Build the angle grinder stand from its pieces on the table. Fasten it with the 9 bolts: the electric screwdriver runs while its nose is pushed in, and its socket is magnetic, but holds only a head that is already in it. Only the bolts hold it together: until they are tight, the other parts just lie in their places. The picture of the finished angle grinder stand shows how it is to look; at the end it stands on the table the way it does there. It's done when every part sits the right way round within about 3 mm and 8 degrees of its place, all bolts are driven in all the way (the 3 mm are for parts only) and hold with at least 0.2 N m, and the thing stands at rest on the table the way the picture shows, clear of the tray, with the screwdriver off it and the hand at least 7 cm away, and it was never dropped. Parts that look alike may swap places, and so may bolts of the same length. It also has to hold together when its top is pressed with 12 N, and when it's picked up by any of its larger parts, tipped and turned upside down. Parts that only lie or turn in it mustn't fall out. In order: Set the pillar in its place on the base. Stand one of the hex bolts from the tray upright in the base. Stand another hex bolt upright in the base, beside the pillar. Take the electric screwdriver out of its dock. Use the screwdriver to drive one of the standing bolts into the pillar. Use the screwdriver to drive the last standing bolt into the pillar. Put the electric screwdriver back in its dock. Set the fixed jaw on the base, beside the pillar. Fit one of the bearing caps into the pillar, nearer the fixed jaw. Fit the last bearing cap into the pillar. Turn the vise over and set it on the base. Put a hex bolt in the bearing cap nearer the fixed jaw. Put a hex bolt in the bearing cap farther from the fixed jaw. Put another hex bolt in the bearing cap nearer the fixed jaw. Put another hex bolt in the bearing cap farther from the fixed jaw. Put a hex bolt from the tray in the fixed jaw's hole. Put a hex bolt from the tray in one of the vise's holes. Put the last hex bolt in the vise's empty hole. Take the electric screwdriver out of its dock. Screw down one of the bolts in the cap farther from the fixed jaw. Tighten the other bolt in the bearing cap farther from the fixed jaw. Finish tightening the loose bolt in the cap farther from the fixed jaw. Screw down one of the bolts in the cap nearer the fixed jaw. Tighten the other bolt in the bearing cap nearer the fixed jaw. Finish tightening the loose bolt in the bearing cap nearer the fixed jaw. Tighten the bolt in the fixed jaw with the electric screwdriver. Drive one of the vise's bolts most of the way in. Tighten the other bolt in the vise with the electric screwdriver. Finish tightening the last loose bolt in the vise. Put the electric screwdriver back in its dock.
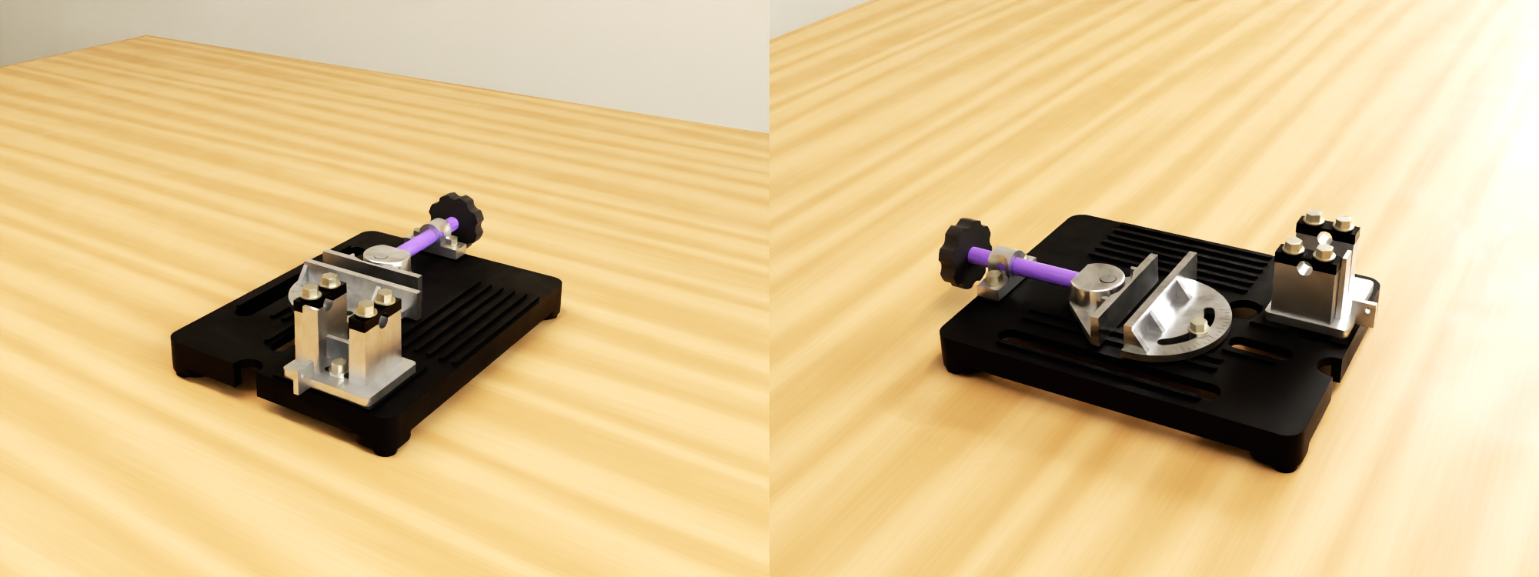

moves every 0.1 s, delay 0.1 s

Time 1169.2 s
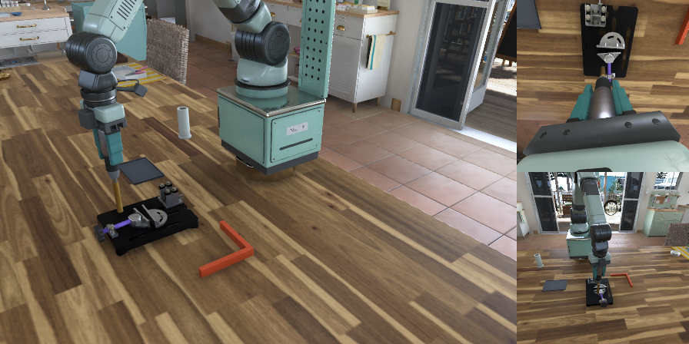C528 R422604461500600501574500433034e461489506

R504508505
R502505501
R501501500
hold
hold
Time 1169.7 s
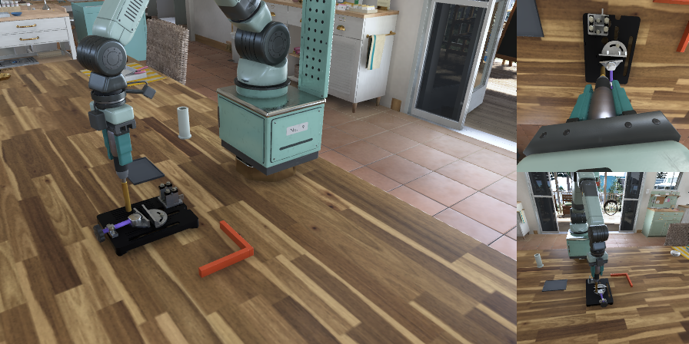C528 R424606463501600501574500433034e461490506

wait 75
R500501500
R500505500
R500507500
R501507499
R501505499
R501503498
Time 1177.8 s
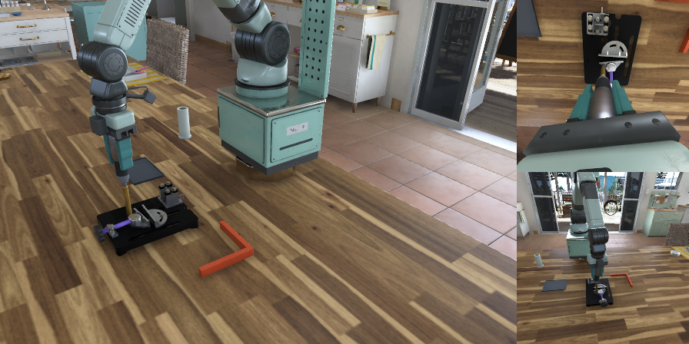C528 R424610463501600501574500433034e460491505

R501500498
R502499498
R502498498
R502499498
hold
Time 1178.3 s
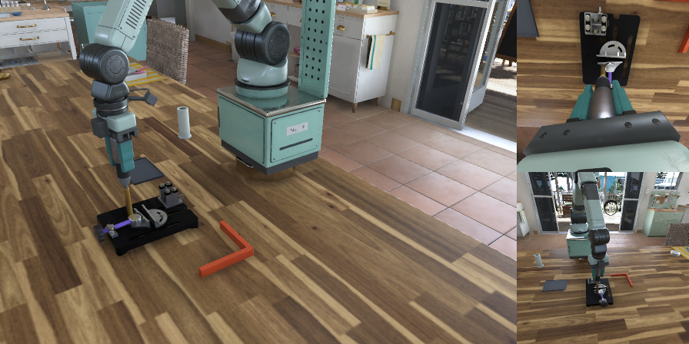C528 R425610462501600501574500433034e460491504

R501499499
R501499498
R501499498
R501499498
R501498499
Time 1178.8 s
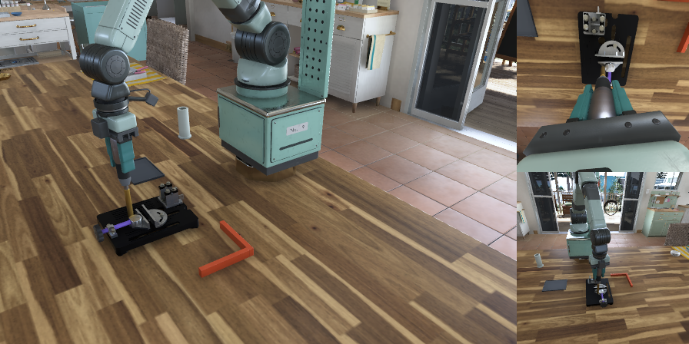C528 R425610461501600501574500433034e460492504

R501498499
hold
hold
hold
hold
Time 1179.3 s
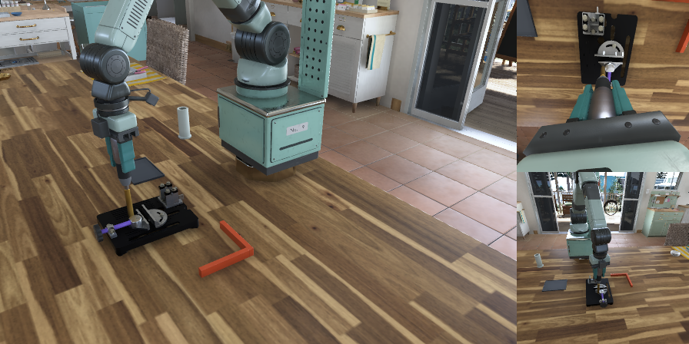C528 R425610461501600501574500433034e460491504

hold
hold
hold
hold
hold
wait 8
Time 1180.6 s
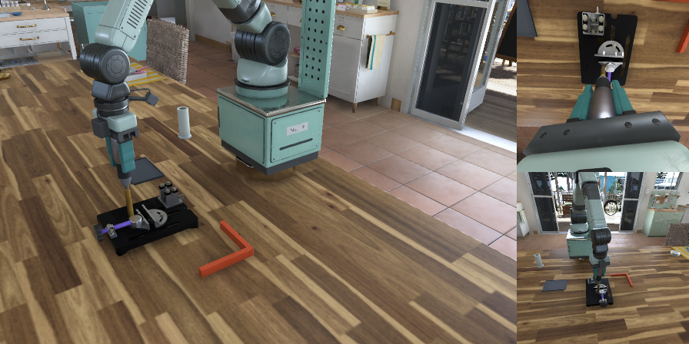C528 R425610461501600501574500433034e460491504

hold
hold
hold
hold
hold
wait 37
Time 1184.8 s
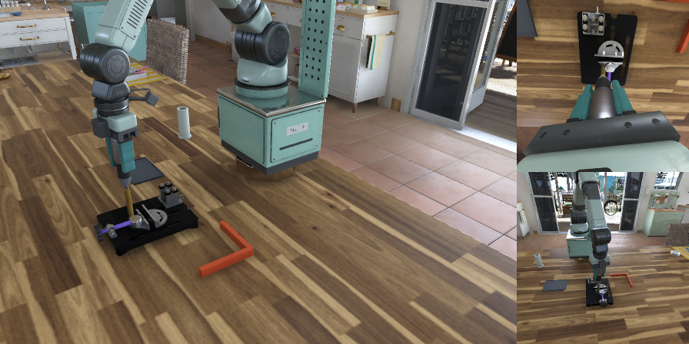C528 R425610461501600501574500433034e460491504

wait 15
R499494501
R497488501
R495485498
R494486493
R492492484500499500500
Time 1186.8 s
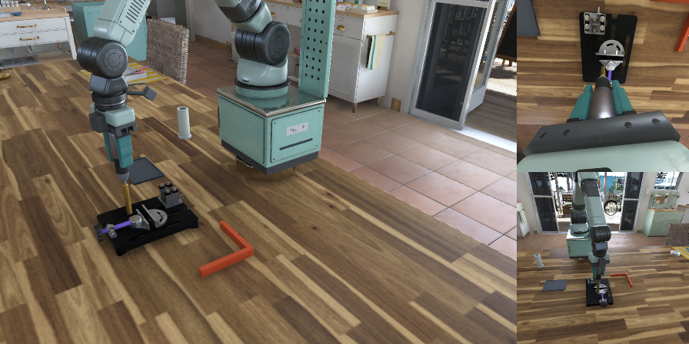C528 R424606461501600501574500433034e461490505

R490498476500498500500
R488502470500498500500
R487501469500498500500
R489500473500498500500
R492499480499498500500
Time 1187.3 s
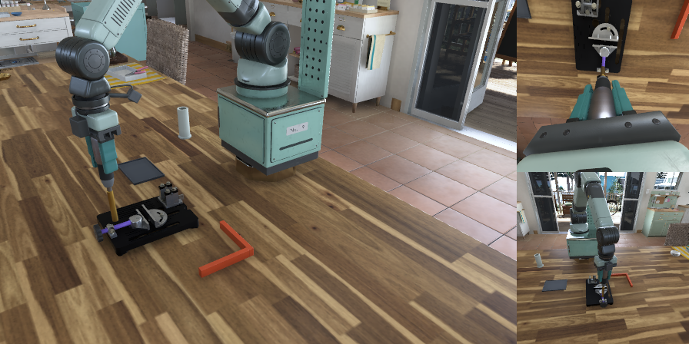C528 R418605447501600502576500435034e457498498

R496499489
hold
hold
hold
hold
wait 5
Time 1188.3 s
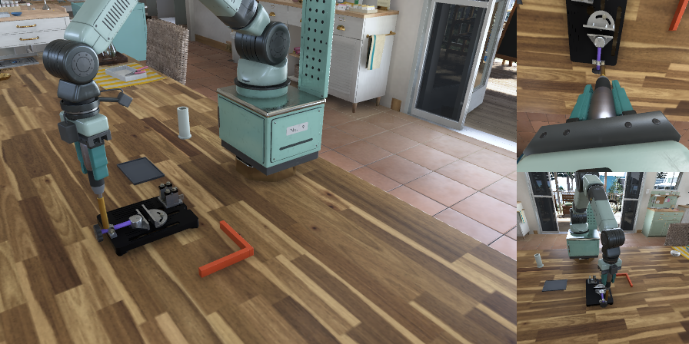C528 R416605444501600501577500436034e457500497

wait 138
R501500499502500501500
R505500497505500502500
R509500494508500503500
R510500492510500505500
R509501492509499505500
R506503493506499503500
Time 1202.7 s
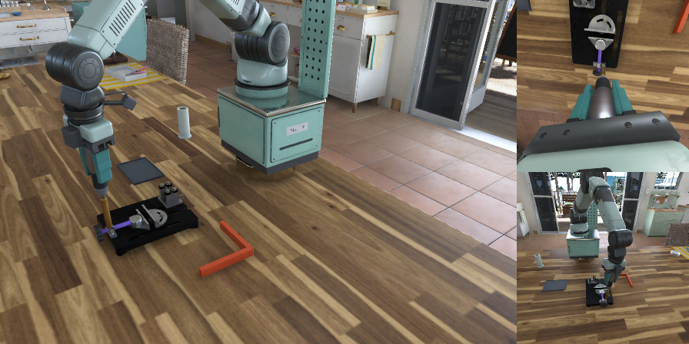C528 R420605441496599513577512437034e462503489

R503505496503500502500
R501503498
hold
hold
hold
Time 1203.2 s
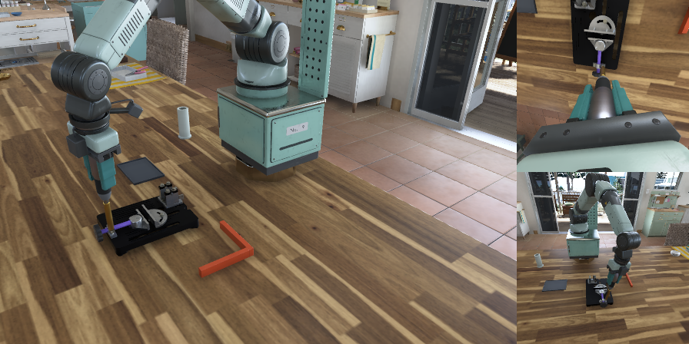C528 R421607439493598517577516438034e463505487

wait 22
R500500500
R500503501
R500505501
R500505501
R499503501
R500505501
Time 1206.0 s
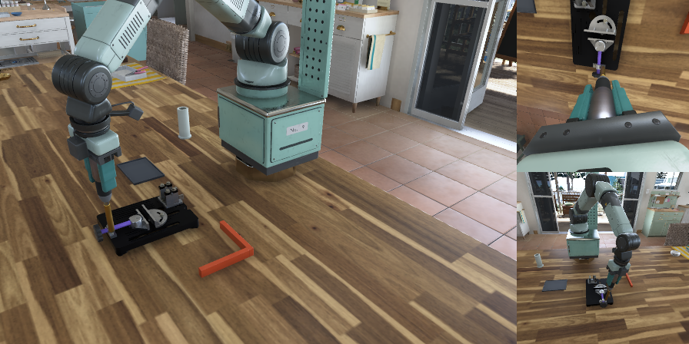C528 R421608440493598517577516438034e463505486

R500505501500500499500
hold
hold
hold
R501502501499500499500
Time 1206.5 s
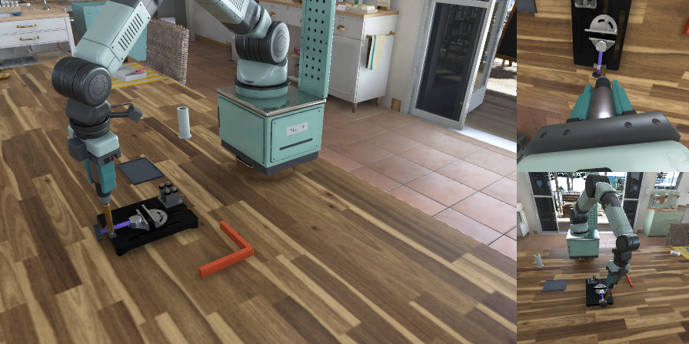C528 R421609440493598518577517438034e463506486

R500501503497500498500
R499501504496500497500
R498501505495501497500
R499501505495501497500
R499501504495500497500
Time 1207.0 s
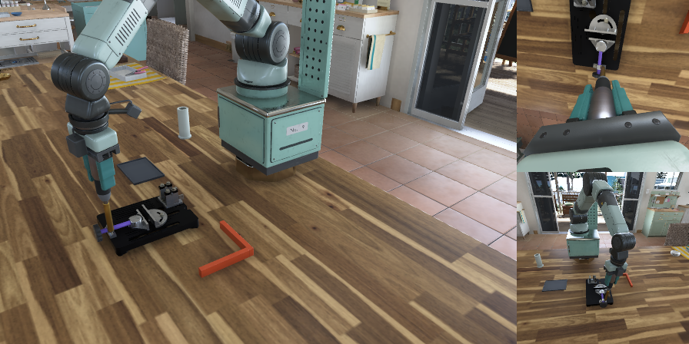C528 R420608442496599512576511436034e461503490

R499502504495500497500
R498501505495500497500
R498501505495500497500
R498501505495500497500
R498501504495500498500
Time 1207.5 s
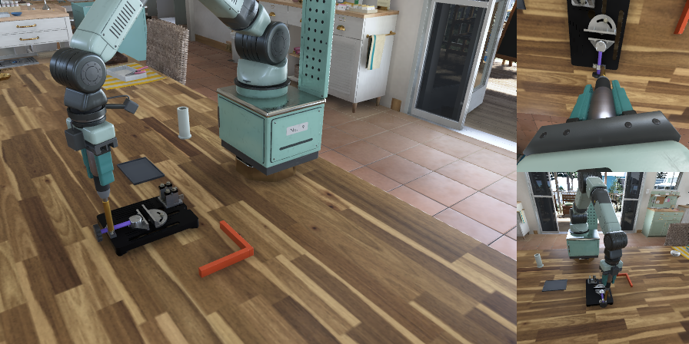C528 R419608444499600505577504436034e458501494

hold
R500502500
hold
hold
hold
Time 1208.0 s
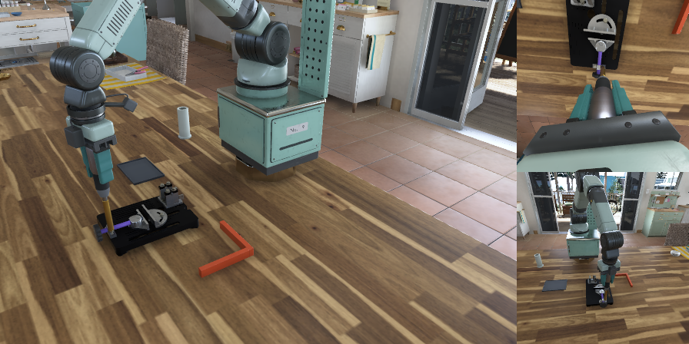C528 R418608445501600502577501436034e457500496

hold
hold
hold
R500503499
hold
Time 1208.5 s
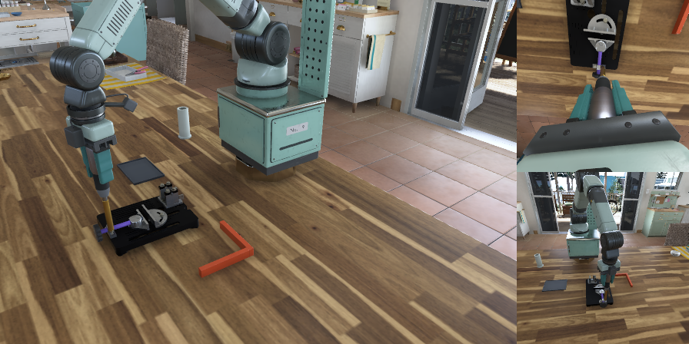C528 R418608445501600502577501436034e457500496

R501503499
hold
R501503500
hold
R500503501
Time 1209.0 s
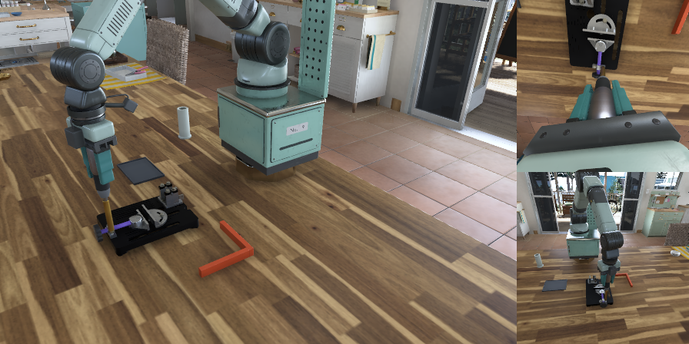C528 R418608445501600501577500436034e457500497

R500504500
hold
hold
hold
hold
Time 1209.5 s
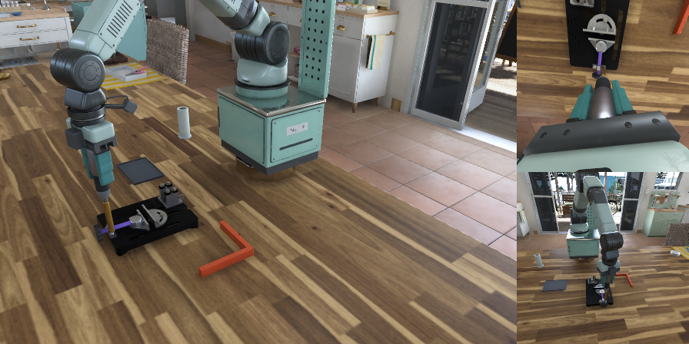C528 R418609445501600502577500436034e457500496

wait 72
R501502499
R501504500
hold
R501504500
hold
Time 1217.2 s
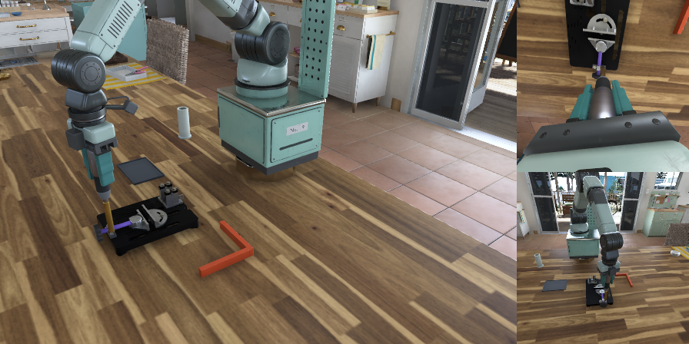C528 R418609446501600502577501436034e457500496

R501504499
R500504500
R500505500
hold
hold
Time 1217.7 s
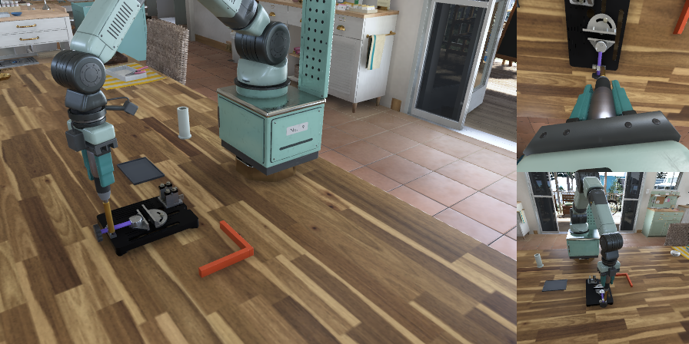C528 R418610446501600502577500436034e456501496

R501504499
hold
R501505500
hold
hold
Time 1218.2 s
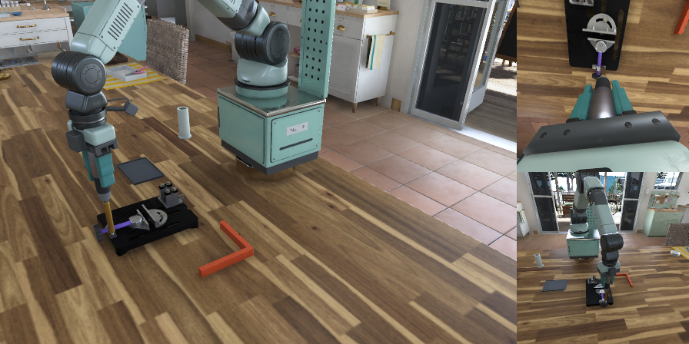C528 R418610445501600502577501436034e456501496

hold
hold
R500505499
hold
hold
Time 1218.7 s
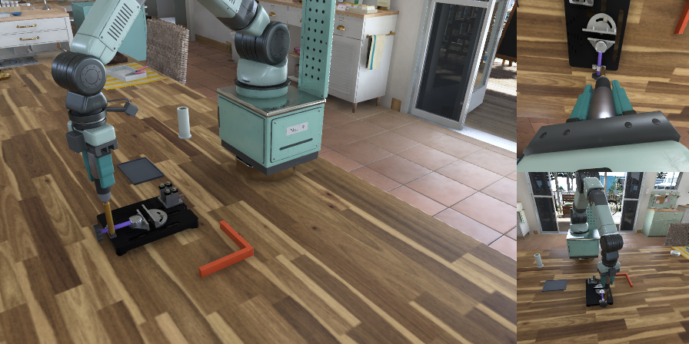C528 R418610445501600502577501436034e456501496

R501504500
hold
R501504500
hold
R501505500
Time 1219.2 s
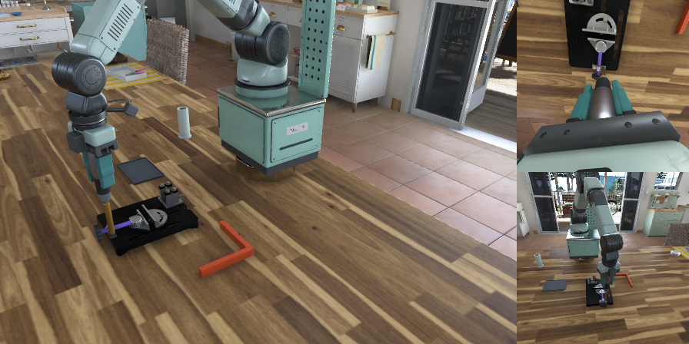C528 R418611446501600502577501436034e456501496

hold
hold
hold
hold
R500505499
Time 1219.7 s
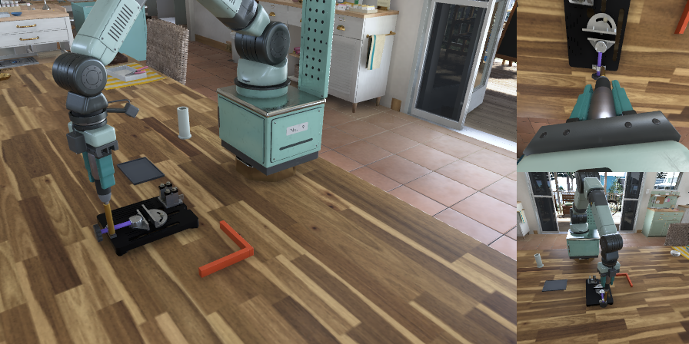C528 R418611446500600502577501436034e456501496

hold
hold
R501504500
hold
hold
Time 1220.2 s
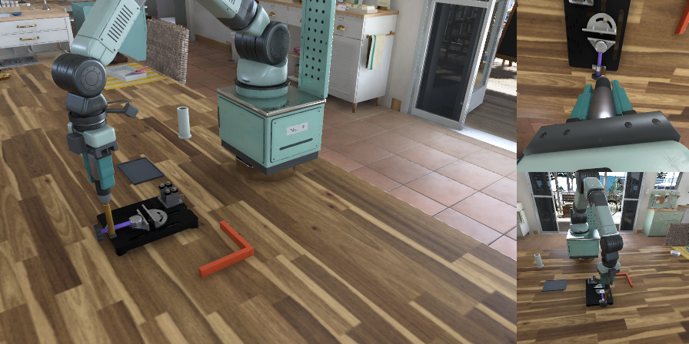C528 R418611445500600502578501437034e456501495

R500505500
hold
hold
hold
hold
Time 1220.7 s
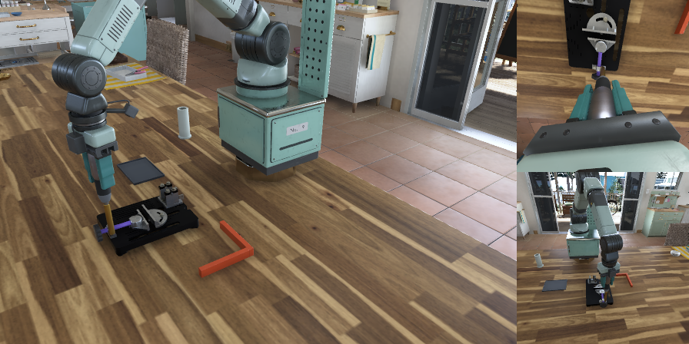C528 R418611445501600502577500436034e456501495

hold
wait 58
R501504500
R501497500
R501488500
R499484502
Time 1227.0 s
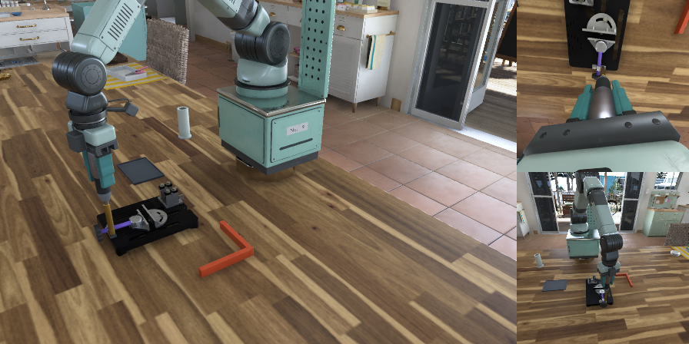C528 R418610446500600501577501436034e456501496

R498482503500501499500
R493487509500503500500
R491496514500504500500
R491504513
R495509506499501500500
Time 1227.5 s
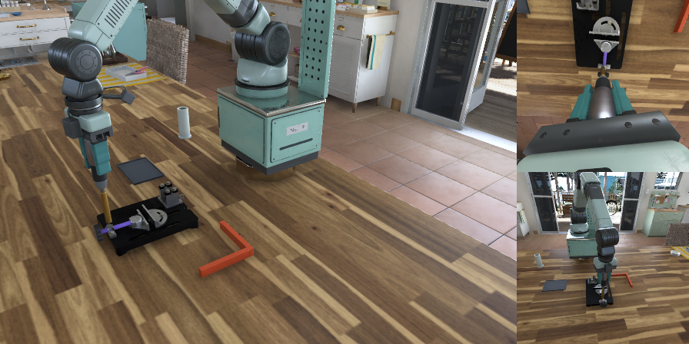C528 R415605450501600501574500433034e456497500

R499507502
R500503501
hold
hold
hold
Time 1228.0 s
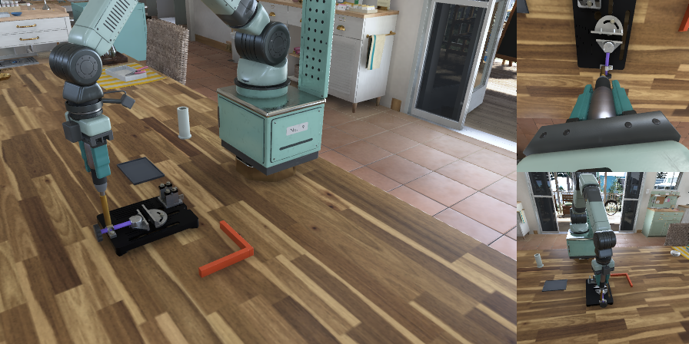C528 R415608451501600501574500433034e455498500

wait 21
R500501500
R499504500
R499506500
R500506500
R500506500
hold
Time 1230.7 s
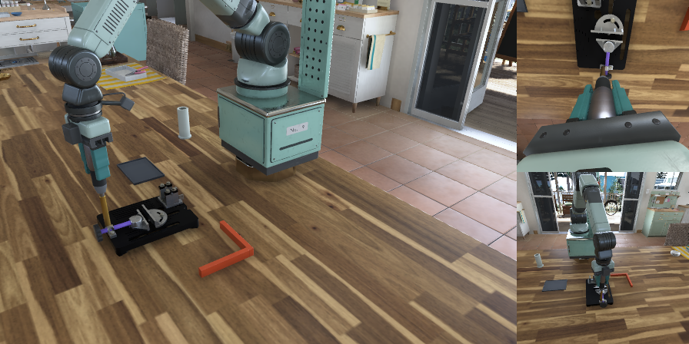C528 R414609451500600501574500433034e455499499

hold
R502504500
hold
R501503500
R501504500
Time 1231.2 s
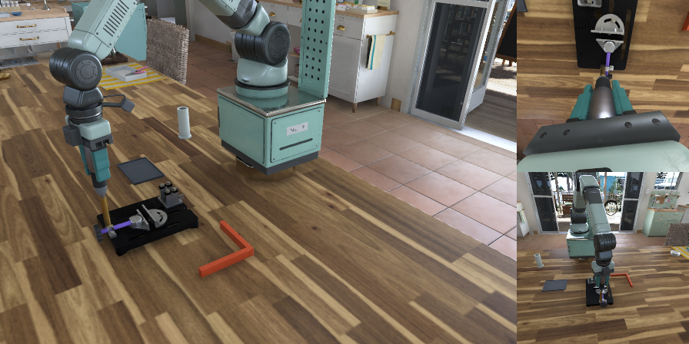C528 R415610451500600501574500433034e455499499

R501504500
hold
R501504500
hold
R500505500
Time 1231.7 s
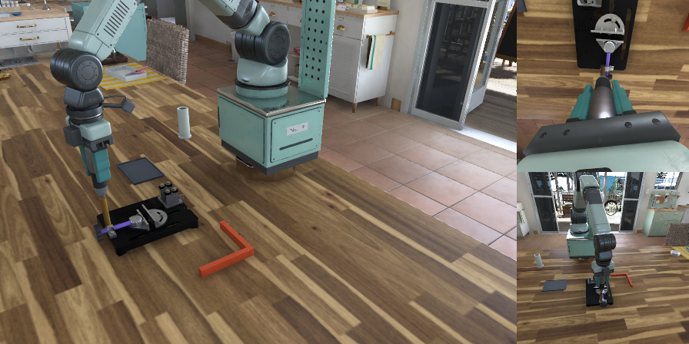C528 R415610451500600501574500433034e455499499

hold
hold
R501504500
hold
R501504500
